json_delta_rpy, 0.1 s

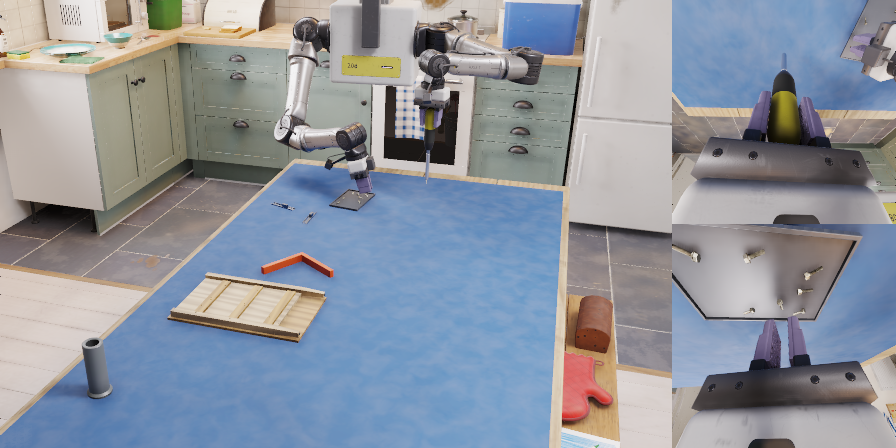R 484 57 42, -1 27 -96, -100 -4 0, 13. L 480 250 269, 0 -1 -100, -23 -97 1, 32. Base. Camera 2604 424 877, -89 -19 -41, -21 98 0

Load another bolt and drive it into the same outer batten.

{"right": {"position": {"x": 0.0, "y": 0.4, "z": -6.8}}, "left": {"grip": 0.00}}
